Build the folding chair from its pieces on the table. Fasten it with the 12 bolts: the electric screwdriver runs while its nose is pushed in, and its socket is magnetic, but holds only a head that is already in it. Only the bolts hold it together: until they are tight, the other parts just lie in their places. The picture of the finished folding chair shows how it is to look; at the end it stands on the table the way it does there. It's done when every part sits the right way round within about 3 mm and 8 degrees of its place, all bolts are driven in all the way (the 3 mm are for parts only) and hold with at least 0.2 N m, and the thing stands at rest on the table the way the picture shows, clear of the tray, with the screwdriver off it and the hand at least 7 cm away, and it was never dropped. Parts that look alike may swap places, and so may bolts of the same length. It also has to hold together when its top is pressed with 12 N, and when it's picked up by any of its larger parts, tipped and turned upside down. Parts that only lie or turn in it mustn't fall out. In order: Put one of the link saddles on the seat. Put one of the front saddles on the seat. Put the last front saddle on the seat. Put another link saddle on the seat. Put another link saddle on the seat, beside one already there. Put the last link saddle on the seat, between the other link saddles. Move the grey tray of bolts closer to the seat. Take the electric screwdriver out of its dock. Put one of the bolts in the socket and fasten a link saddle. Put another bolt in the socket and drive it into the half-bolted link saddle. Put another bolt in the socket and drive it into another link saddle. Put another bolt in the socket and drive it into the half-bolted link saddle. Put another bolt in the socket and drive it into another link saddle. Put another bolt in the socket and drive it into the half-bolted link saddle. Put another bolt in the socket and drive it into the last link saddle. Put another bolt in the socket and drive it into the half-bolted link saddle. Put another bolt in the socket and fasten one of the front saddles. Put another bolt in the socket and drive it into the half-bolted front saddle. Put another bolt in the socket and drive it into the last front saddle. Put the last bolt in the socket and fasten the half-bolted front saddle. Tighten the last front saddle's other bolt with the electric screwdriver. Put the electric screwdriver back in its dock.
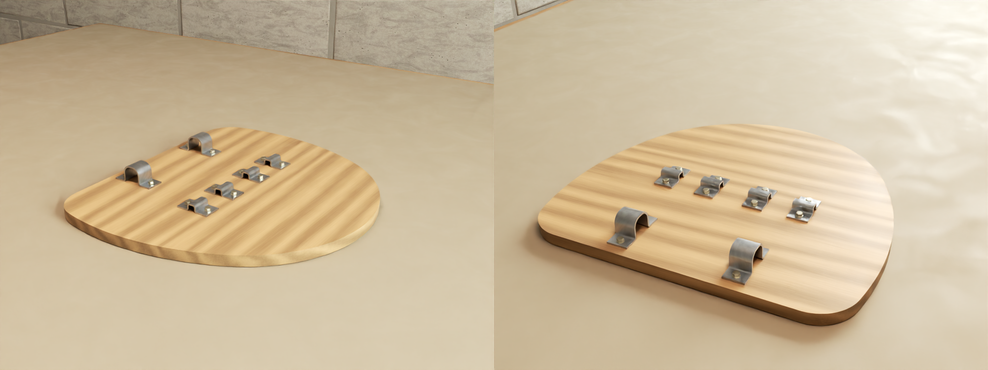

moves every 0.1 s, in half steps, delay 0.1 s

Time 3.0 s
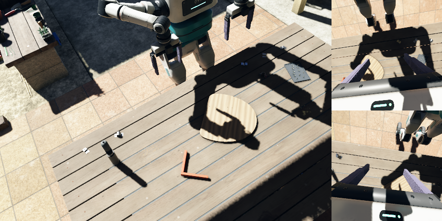C555 R476758497500600500586500551128e411687535 L567743533500600500586500551128e608693593

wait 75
R500498500 L500498500
R500488500e500488500 L500488500
R500472500e500472500 L500472500e500472500
R500458500e500456500 L500458500e500456500
R500450500e500448500 L500450500e500448500
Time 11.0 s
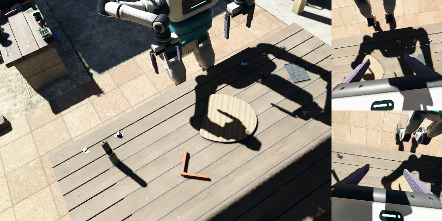C555 R476755497500600500586500551128e411684535 L567740533500600500586500551128e608690593

R500448500e500446498 L500448500e502446500
R500452500e497450496 L500452500e504452499
R500464500e497460496 L500464500e504462497
R500482500 L500482500
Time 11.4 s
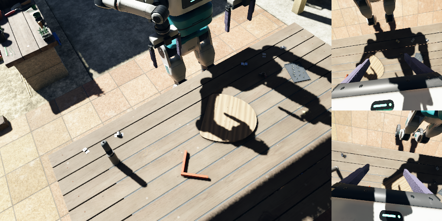C555 R476744497500600500586500551128e411673535 L567729533500600500586500551128e607679593

hold
R500500500
hold
hold
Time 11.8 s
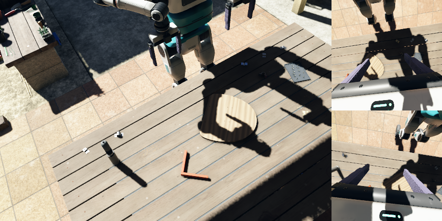C555 R476742497500600500586500551128e411671535 L567727533500600500586500551128e608677593

hold
hold
L502500498500500498500
L503500493497502496500
L504500489495506493500
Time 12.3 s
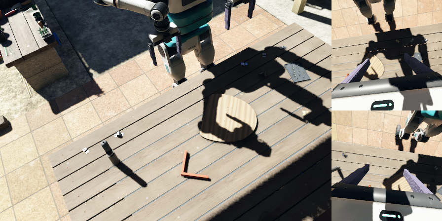C555 R476741497500600500586500551128e411671535 L567726533500600500586500551128e608677593

L507500484490508490500
L510498478487510486500
L513496471487514482500
L515494467484516478500
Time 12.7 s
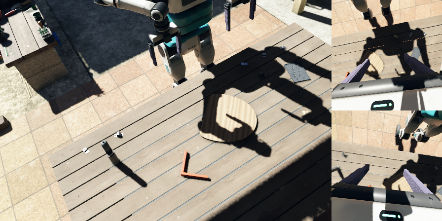C555 R476741497500600500586500551128e411671535 L569726528509599492589495545128e606675593

L515490461481518475500e486480500
L514484455479522471500
L514478451478526467500
L513470447475530462500
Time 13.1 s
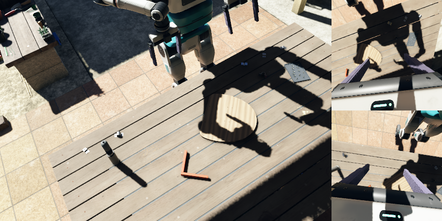C555 R476741497500600500586500551128e411670535 L572724521524595478593485535128e603672592

L510460441474534458500
L501450439474536454500
L493442434473540452500
L482438430471544450500e479476506
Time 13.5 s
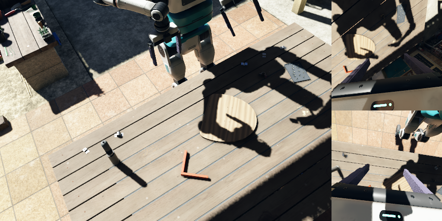C555 R476741497500600500586500551128e411670535 L574716508542577453590461517128e599668592

L469440426469550453500
L456452424471552460500e494488509
L453476429477552472500e506494509
L451498440481552485500e518502511
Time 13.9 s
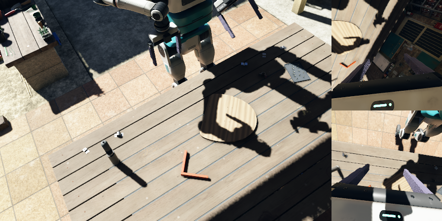C555 R476741497500600500586500551128e411670535 L567703492542549423574433498128e595664593

L451514452487550494500e528510511
L449524466491550497500e530516511
L444532479494552499500e533516513
L440540492496554499500e533516513
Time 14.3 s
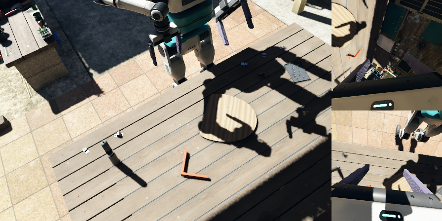C555 R476741497500600500586500551128e411670535 L556705481513537408564426479128e599665595

L437546509498556498500e533516513
L431546526499560494500
L428532539493564485500e531520517
L425510550483572471500
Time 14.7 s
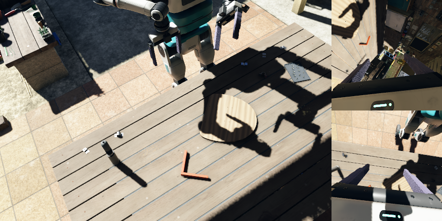C555 R476741497500600500586500551128e411670535 L540715484470535411543422455128e608670599

L425482560466580455500
L431464569447584442500
L446460574434582436500
L462464576426576436500e532522519
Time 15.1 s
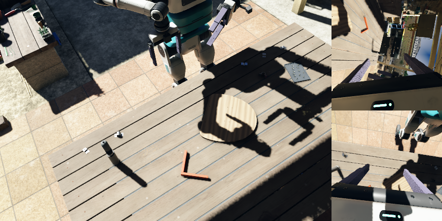C555 R476741497500600500586500551128e411671535 L526712495438530428494406466128e612672602

L479478575424572436500
L495492576424570438500
L513508573426568438500
L528520568428566437500e520514519
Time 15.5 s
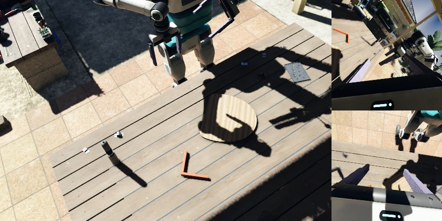C555 R476741497500600500586500551128e411670535 L520708512418532452449422536128e618676606

L542532564432564439500
L555540559437562442500
L570546551443562443500
L581548545447560442500
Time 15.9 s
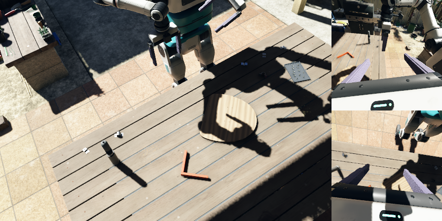C555 R476741497500600500586500551128e411670535 L529715527418550471456480588128e623680611

L590548539454558445500
L598546536460556446500
L603542533467554449500e513514516
L605536530473550450500
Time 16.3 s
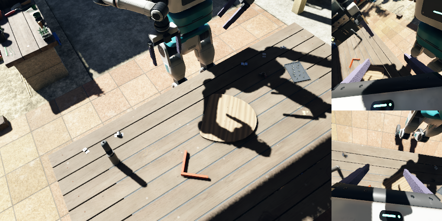C555 R476741497500600500586500551128e411670535 L549726536434573482500525597128e626682616

L606532528480546453500
L606526526484544456500e508512513
L604520526489540459500
L600516527493536463500e508512513
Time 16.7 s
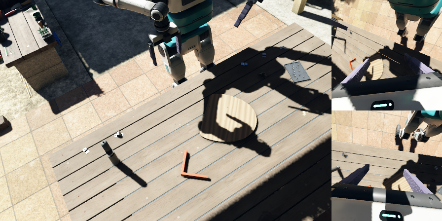C555 R476741497500600500586500551128e411670535 L572733542457589487544533583128e629685620

L592508528496534466500
L584506528501530469500
L577502525503526473500e505508507
L571500524504522477500
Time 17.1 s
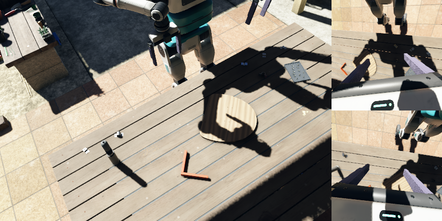C555 R476741497500600500586500551128e411670535 L593736549479597492571521567128e631687623

L561500524504518479500
L552498521503516483500
L542496519503514485500e503508506
L533498516504510489500
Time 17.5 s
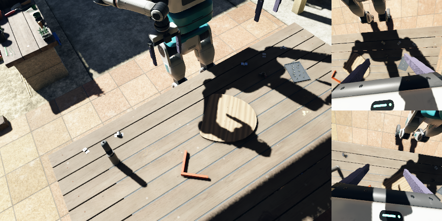C555 R476741497500600500586500551128e411670535 L607736554493600497583508556128e632688625

L524498512505506491500
L516498507
L507500503502502498500
hold
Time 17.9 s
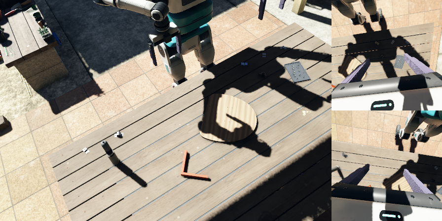C555 R476741497500600500586500551128e411670535 L613735556499600500586501551128e632689626

L500500500
hold
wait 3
R496498499500502498500
R492496499502504498500
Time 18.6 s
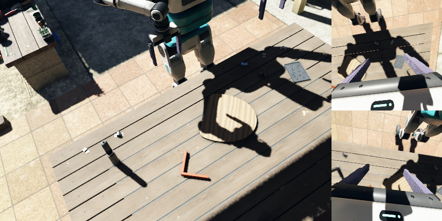C555 R476741497500600500586500551128e411670535 L613735556500600500586500551128e632689626

R488496500501504496500
R486494500501506494500e477510510
R482494501503508491500
R482494503505508491500e472520515
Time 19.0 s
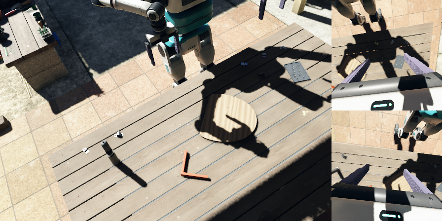C555 R474740497503600501588496548128e407673536 L613735556500600500586500551128e632689626

R480494503504510489500
R480494503506510487500e466530516
R481496507507508484500
R486498511507508484500e468542514
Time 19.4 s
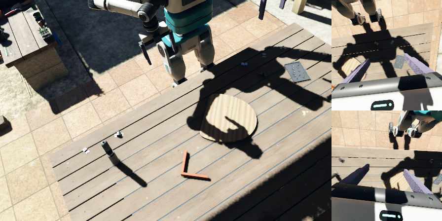C555 R469739498513599504590487541128e400679539 L613735556500600500586500551128e632689626

R492500512509506482500
R497502515511504480500e473554507
R503502516511502480500
R511502518511498480500
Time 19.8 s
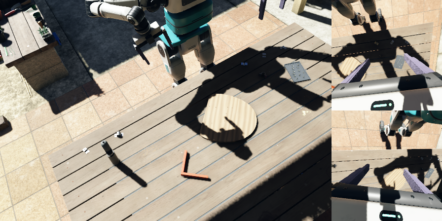C555 R467739501527596509589471535128e393690542 L613735556500600500586500551128e632689626

R520504521512494478500
R528502523514492477500
R535498526513488480500e506562479
R542496531511482480500e517568469
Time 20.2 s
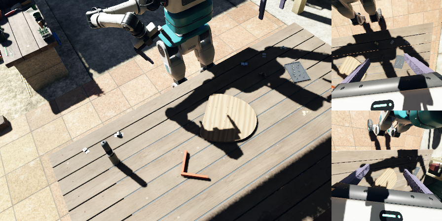C555 R472739505543588519581453535128e391705540 L613735556500600500586500551128e632689626

R548494530509478482500e526564461
R549494524507478484500e533550458 Le502504500
R549498516506482491500e539540455
R550500507506486497500e546532449
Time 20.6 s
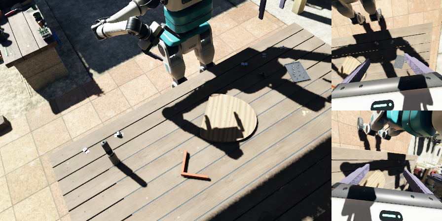C555 R481738511550580531568441542128e395717532 L613735556500600500586500551128e633688626

R548502496505492503500e547512453
R543510488501496508500e546502460
R542512486498496511500e544492462
R540512487496498513500e544484464
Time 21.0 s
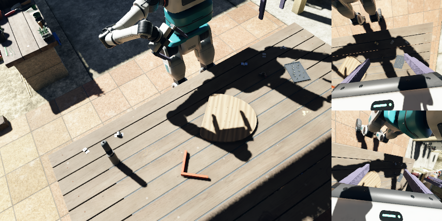C555 R491739510546580538566440545128e406722522 L613735556500600500586500551128e632689626

R538506485493498516500e547480465
R534504486491498516500e547470467
R532504484489498518500e544464472
R527500481487500519500e545460476
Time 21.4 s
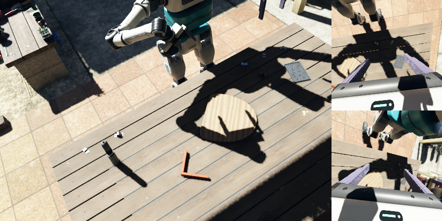C555 R500741507536587535571451550128e416717514 L613735556500600500586500551128e632689626

R523496480485500519500e539454481 Le498502500
R517498481483502519500e536454486
R512492478481504520500e533456490
R508488476483504517500e530454495
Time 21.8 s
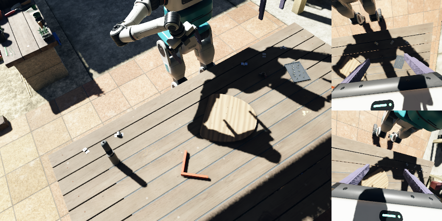C555 R505741503522594526578467554128e425708509 L613736557500600500586500551128e633690626

R504490477482504515500e526456497
R502488477484506515500e522458500
R502486479484506513500
R500488480486504513500e517466503
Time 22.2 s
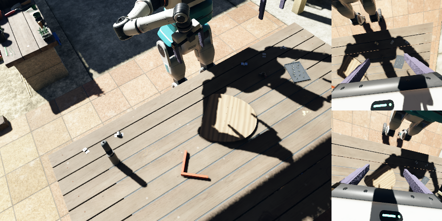C555 R506738498510599513583485554128e432698508 L613735556500600500586500551128e632690625

R497490482488504510500
R497488484489504508500e509474506
R496492489491504506500 Le498494502
R499492492494502503500
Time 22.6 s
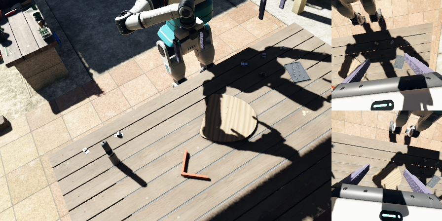C555 R506736494502600502586497552128e435691509 L613735556500600500586500551128e632690626

R499496496496502503500
hold
R500500500500500500500
hold
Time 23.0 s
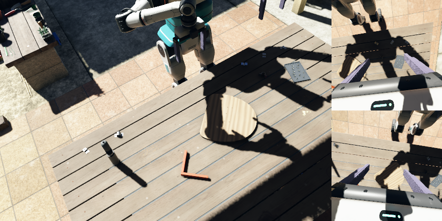C555 R505735493500600500586500551128e436690509 L613735556500600500586500551128e632689626

hold
hold
B499500498
R494500499 L497500494500502500500 B497500491
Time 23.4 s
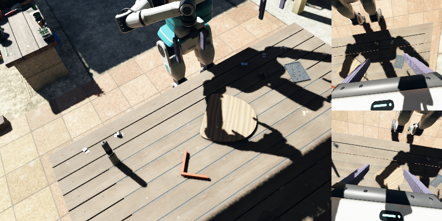C555 R505735493500600500586500551128e436690509 L613735556500600500586500551128e632690626

R480500500500504500500 L491500483500504500500 B494500480
R465500500500508500500 L481498471500506500500 B491500467
R456500502500510500500 L473498464500510498500 B487501456
R454500502500510500500 L471500464500510498500 B484501446
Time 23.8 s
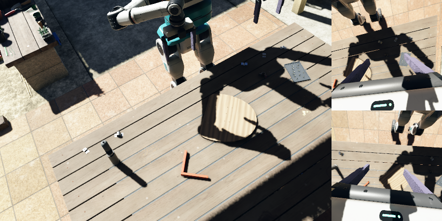C555 R489735496500600500591500541128e425691516 L604735547499600500591500541128e630689617

R456500506500510500500 L472500468500510500500 B481501438
R461498509500508500500 L473498472498508500500 B479501432
R467498508500506500500 L474500480498506500500 B478501427
R477498508500504500500 L481500487500506500500 B478502424
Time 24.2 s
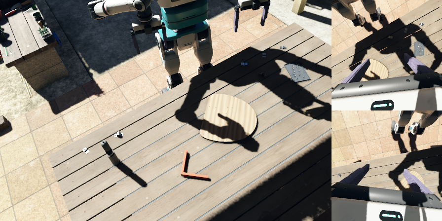C555 R453735511500600500599500516128e396693543 L576735531500600500599500516128e619688594

R485500507500504500500 L486500490 B477502424
L495500495498502500500 B478502425
B479501428
R508500497 L507500503500498500500 B480501433
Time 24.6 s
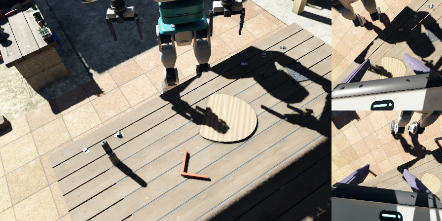C555 R422735536501600500600499490128e375694582 L547735524500600500600500490128e602688574

R514500489502496502500e510488490 L515500505500496500500 B482501441
R522500484502494502500 L526500508500494500500 B485501450
R527498479500494500500 L534502508500494500500 B488501460
R530500476500492500500 L536502510500492500500 B492500471
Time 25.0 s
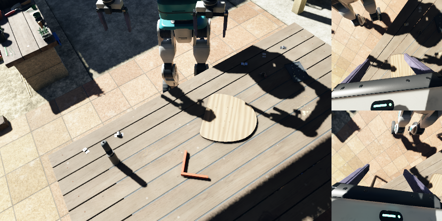C555 R409735555500600501597500476128e368692610 L530735525500600500597500477128e591688565

R532502472500490500500 L541500511500490500500 B495500482
R533502470500490500500 L543500511500490500500 B500500493
R532500472500492500500 L540502509500492502500e532500523 B509500496
R521500482500494500500 L525502506500494502500 B522500492
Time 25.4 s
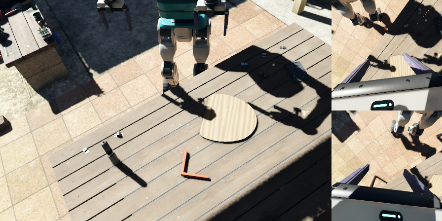C555 R412735554500600500598500478128e370691614 L534735527500600500598500479128e593690565

R503502493500498500500 L502502498502498500500 B535499485
R488504502500502500500 L484502493502504498500 B546499479
R483502509500504500500 L480502491 B554499476
R488500510500504500500 L485500495500504500500 B560499474
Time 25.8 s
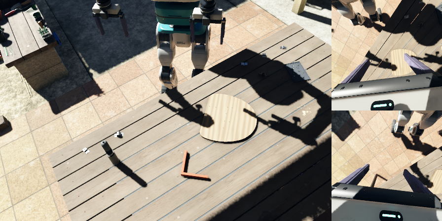C555 R404735542500600500597500474128e367691604 L524735510500600500597500474128e589689550

R493500507 L491500495 B562498473
R494502503500502500500 L493500497 B560498474
B555499476
R504498499500500500500 L503500504 B548499479
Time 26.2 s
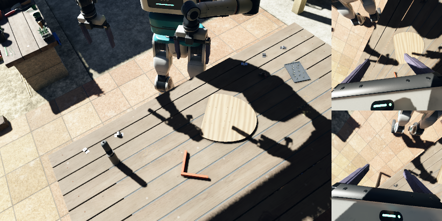C555 R388735525500600500594500465128e357691590 L505735481500600500594500465128e573689516

R508498497500498500500 L511500504500498500500 B538499483
R509498492500496500500 L515500503 B525499488
R510498490500496500500 L517498505500496500500 B512500494
R516498487500496500500 L524496508498494500500 B503500502
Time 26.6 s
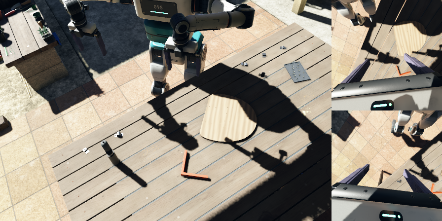C555 R380735514500600500593500462128e351691580 L496736466500600501592500462128e563689495

R521498480500494500500 L532496507498494500500 B502500512
R524500473500492500500e514488475 L536500506500492500500 B505500523
R527502469500492500500 L537502504500492500500 B509501533
R529500470500490500500 L540502507500492500500 B511501542
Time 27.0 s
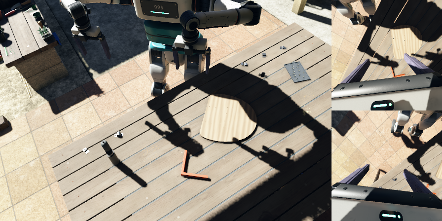C555 R388735504501600501596500471128e353690569 L508735468500600500596500472128e570690499

R530500474498490500500 L539500512500492500500 B514501550
R526500477498492500500 L533498513502492500500 B516500558
R524500477500494500500 L528500511502492500500 B517501565
R525500481500494500500 L526502512500492500500 B518501571
